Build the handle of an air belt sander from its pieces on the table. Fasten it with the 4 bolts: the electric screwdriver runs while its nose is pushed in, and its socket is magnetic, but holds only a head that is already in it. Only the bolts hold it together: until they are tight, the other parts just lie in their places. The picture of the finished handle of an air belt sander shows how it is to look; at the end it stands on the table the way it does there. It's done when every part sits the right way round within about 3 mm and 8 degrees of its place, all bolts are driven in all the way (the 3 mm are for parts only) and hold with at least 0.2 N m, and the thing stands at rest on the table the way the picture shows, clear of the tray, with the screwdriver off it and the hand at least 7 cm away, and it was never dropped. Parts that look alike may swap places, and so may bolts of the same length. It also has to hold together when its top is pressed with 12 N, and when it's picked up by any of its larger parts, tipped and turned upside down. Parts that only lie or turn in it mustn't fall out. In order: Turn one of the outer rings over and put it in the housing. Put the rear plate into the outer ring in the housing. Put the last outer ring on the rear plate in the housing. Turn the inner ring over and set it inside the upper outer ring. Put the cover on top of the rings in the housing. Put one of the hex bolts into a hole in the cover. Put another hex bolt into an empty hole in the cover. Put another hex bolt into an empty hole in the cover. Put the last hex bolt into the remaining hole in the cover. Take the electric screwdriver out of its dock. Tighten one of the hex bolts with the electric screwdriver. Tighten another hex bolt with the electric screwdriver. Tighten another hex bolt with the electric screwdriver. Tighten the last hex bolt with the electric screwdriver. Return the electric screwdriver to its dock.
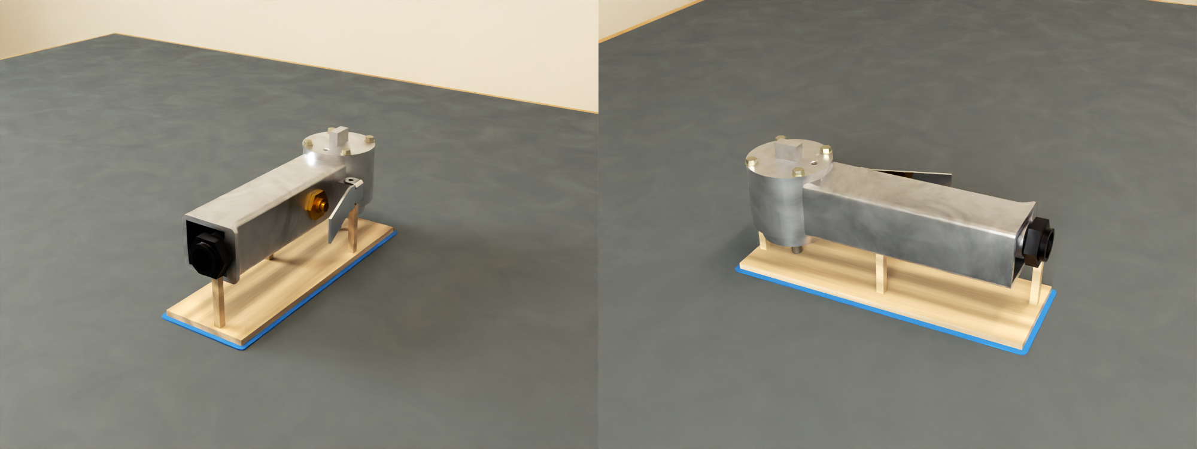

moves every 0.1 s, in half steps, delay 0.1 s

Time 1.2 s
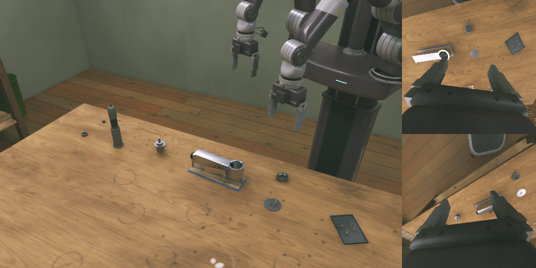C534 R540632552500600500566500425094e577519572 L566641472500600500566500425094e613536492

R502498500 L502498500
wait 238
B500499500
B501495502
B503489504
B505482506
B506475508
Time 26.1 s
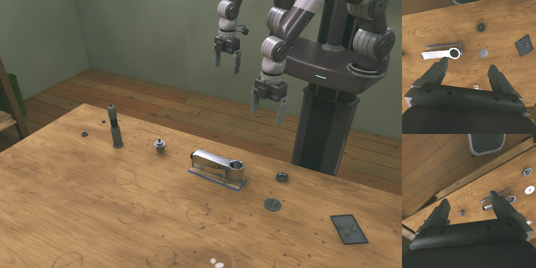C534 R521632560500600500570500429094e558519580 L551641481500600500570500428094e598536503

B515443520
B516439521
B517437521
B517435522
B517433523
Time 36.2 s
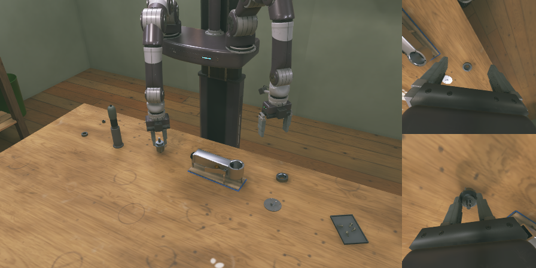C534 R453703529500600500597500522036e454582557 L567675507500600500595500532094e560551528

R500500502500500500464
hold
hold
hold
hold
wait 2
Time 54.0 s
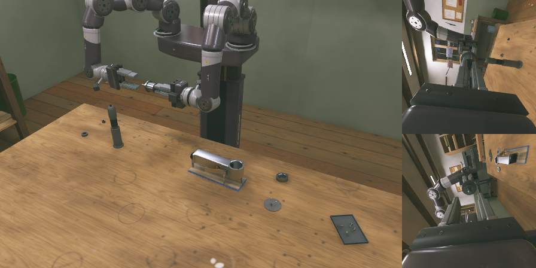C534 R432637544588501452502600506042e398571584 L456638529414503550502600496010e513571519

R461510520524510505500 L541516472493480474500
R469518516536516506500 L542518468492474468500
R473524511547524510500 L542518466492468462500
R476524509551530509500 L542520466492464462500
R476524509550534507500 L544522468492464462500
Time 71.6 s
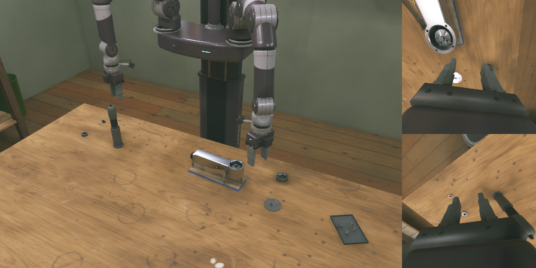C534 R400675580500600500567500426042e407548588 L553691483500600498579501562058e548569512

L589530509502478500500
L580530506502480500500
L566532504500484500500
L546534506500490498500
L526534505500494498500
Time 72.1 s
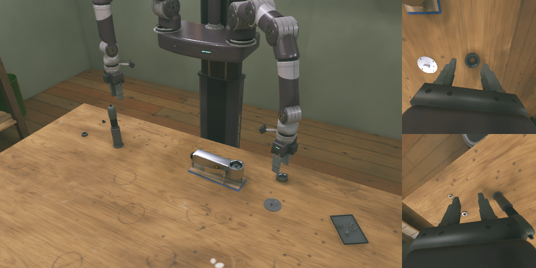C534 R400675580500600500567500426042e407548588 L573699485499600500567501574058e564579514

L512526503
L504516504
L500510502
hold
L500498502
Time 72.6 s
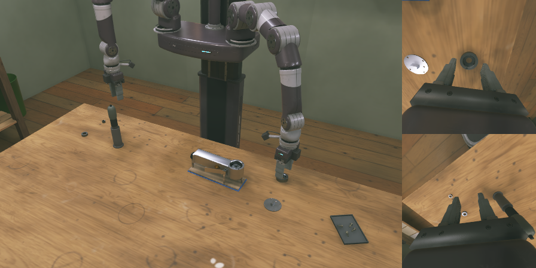C534 R400675580500600500567500426042e407548588 L577707485500600500565500576058e567586514

hold
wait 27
L500500502
L498502502496500498500
L498506502494498494500
L500512504494498492500
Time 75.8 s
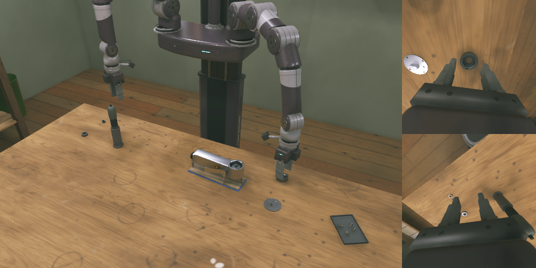C534 R400675580500600500567500426042e407548588 L577707485500600499565501576058e567587514

L500516504494500492500
L498514502494500494500
L498512502
L500508502
L500502502
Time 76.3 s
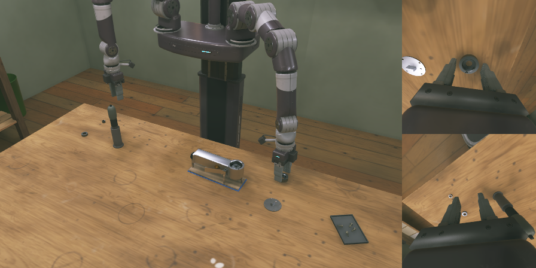C534 R400675580500600500567500426042e407548588 L577711485506600494564501577058e565590514

hold
hold
L500498502500500500460
L500498502500500500460
L500498502500500500490
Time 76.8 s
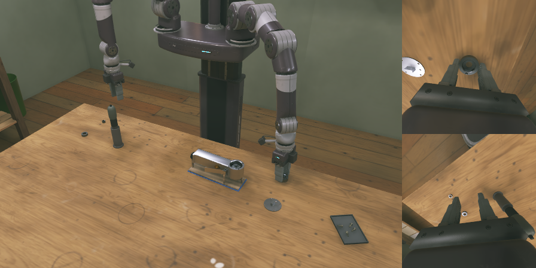C534 R400675580500600500567500426042e407548588 L577712485506600494564501576045e565590514

L500498502500500500490
L500498502498500500490
hold
L500498502500500500500
hold
hold
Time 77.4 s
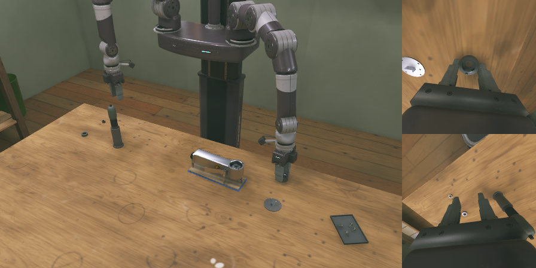C534 R400675580500600500567500426042e407548588 L577712485506600493564501576045e565590514

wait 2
R496502500 L500494502
R488508499 L500488502
R472516491 L498476502
R455528484 L496460502
R439538477 L492450502502506500500
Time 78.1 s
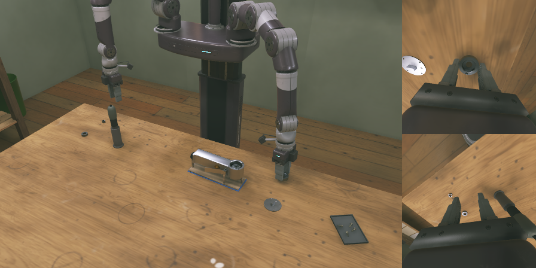C534 R397677579500600500567500426042e405551587 L577709485506600493564502576045e565588514

R426544470 L488446503502516500500
R422548468498498500500 L482448501502532500500
R420550468498496502500 L472452497504550498500
R420550468498496502500 L464458496506564498500
R422550468500496502500 L458462498506576498500
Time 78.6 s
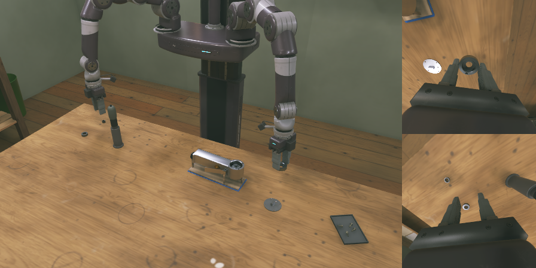C534 R377690571501600500568500427042e397567587 L573696485505600493581500558045e562574514

R430548472500496502500 L454462498506582498500
R443548477498496502500 L452464499506586498500
R459546484 L454466500506586500500
R476542491 L456466498506586500500
R490532497 L456470496504586500500
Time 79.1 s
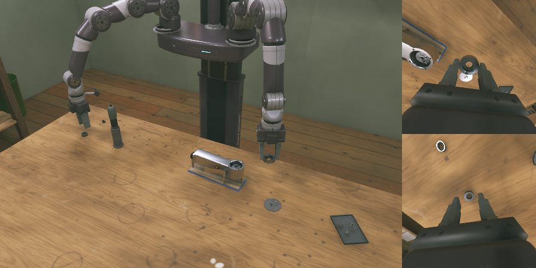C534 R361702564501600501571500429042e392589587 L561687484504600495600496492045e553565514

R498522500 L454478496504586500500
R500510500 L452486499504584500500
L454494498504584500500
L454496498504584500500
L454498498502584500500
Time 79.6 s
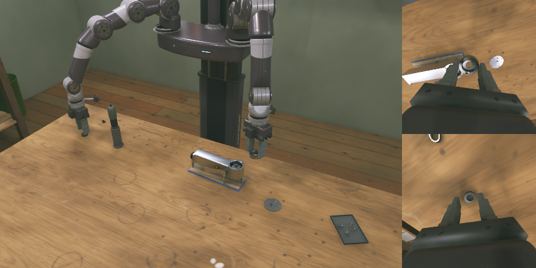C534 R358709563500600500571500429042e393596588 L547682483502600498555497416045e544561514

L454498498502586500500
R500500502 L456498498502582500500
L460502498502572502500
L466510498502560502500
L478516499500542500500
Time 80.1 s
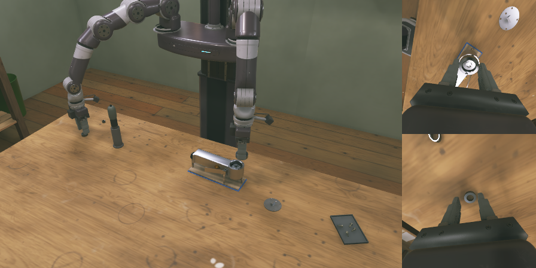C534 R358709563500600500571500429042e393596588 L534682482501600500480500402045e536562513

L490520501500522500500
L496518500500510502500
L498512502
L500506502
hold
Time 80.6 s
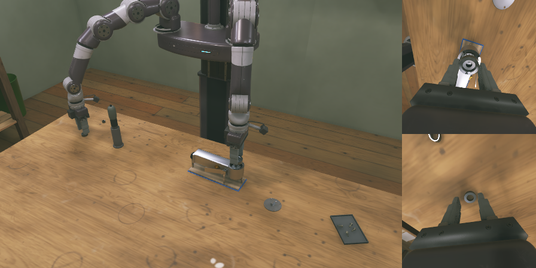C534 R358709563500600500571500429042e393596588 L530687482501600500459501409045e533567512

hold
hold
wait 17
L502502502502500504500
L502506502504502508500
L502508502505502510500
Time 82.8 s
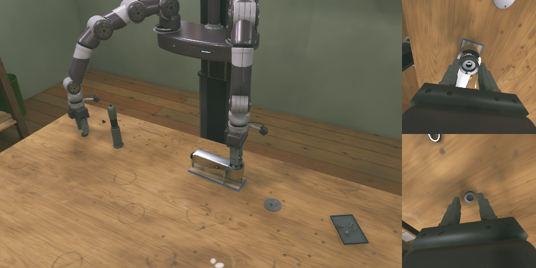C534 R358709563500600500571500429042e393596588 L530688482500600500459500409045e534568512

L502506500503500510500
L502506502
L500508504
L500506502
hold
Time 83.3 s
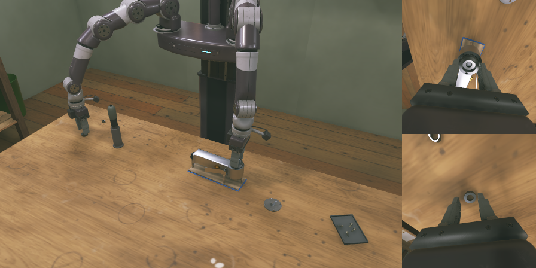C534 R358709563500600500571500429042e393596588 L531691482494600503459500409045e536571511

L502500502
L504502502
L502504502
L502506502500500498500
L502510504495500488500
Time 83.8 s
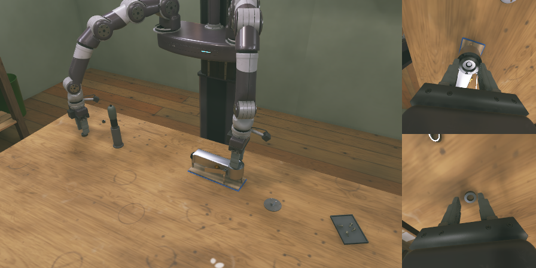C534 R358709563500600500571500429042e393596588 L531691482494600503459500409045e536572511

L500510504493500484500
L502494500502500508500
hold
hold
hold
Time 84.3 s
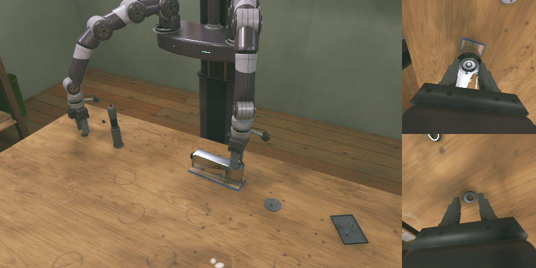C534 R358709563500600500571500429042e393596588 L531692482494600503459501409045e536572511

hold
hold
L502496502
L502492502500500496500
L500488502498500494500
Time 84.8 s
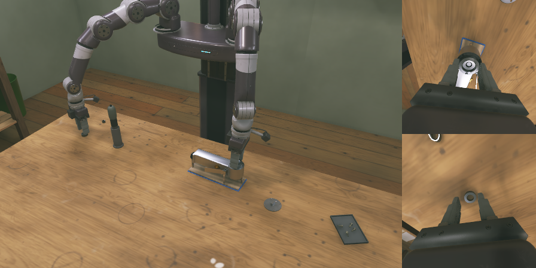C534 R358709563500600500571500429042e393596588 L531691482494600503459501409045e536572511

L498484502498500492500
L498482502497500490500
L500486502498500492500
L500492504498500496500
L500494502
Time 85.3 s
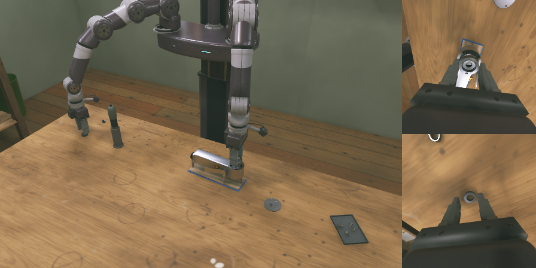C534 R358709563500600500571500429042e393596588 L530688482501600501459502409045e533568512

hold
hold
hold
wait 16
L500498502500500502500
L500502502502500506500
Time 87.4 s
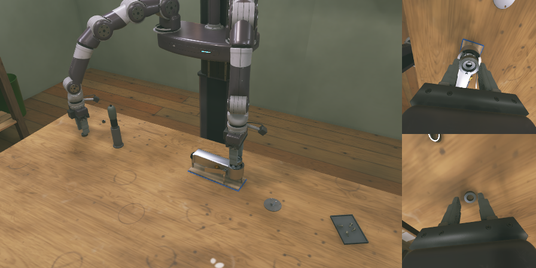C534 R358709563500600500571500429042e393596588 L530688482502600501459501409045e532567512

L502504502503500510500
L502504502503500514500
L500504502503498514500
L500504502501498514500
L502504502501500512500
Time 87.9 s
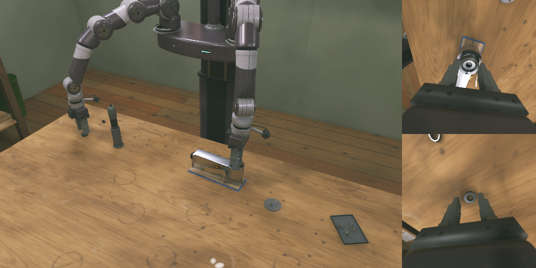C534 R358709563500600500571500429042e393596588 L530689482492600503460500409045e536569511

L502506502
L500506502500500502500
L500504500
L502502502
L504502502
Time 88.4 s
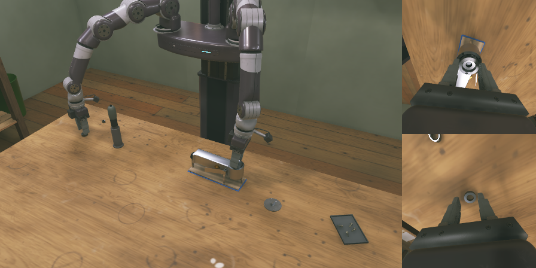C534 R358709563500600500571500429042e393596588 L530691482487599504460498409045e539572511

L504502502
L502502502
L502504502500500498500
L500504502495500488500
L498502502491500482500
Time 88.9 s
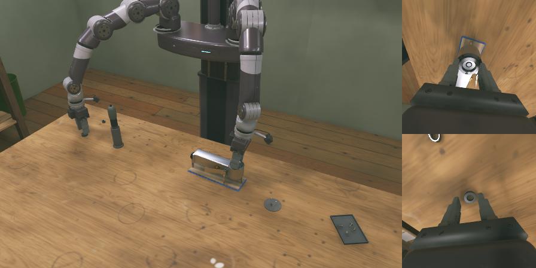C534 R358709563500600500571500429042e393596588 L531692482487599504460498409045e539573510

hold
hold
L500498502500500500500
hold
hold
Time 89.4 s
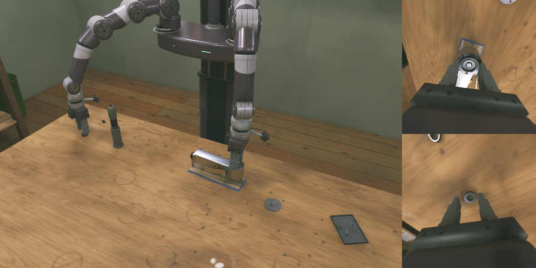C534 R358709563500600500571500429042e393596588 L530693482495600500459498409045e535572511

L500498502500500500514
L500498502500500500507
hold
hold
L502496502
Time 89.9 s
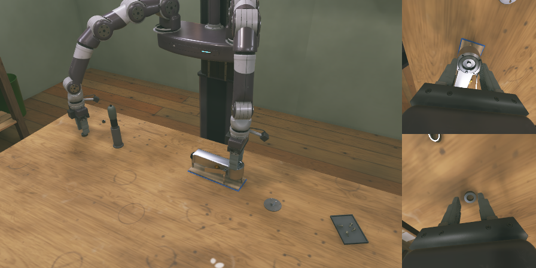C534 R358709563500600500571500429042e393596588 L530693482496600500459498409052e535572511

L502492502
L500488502
L500480502
L502472502
L502468502
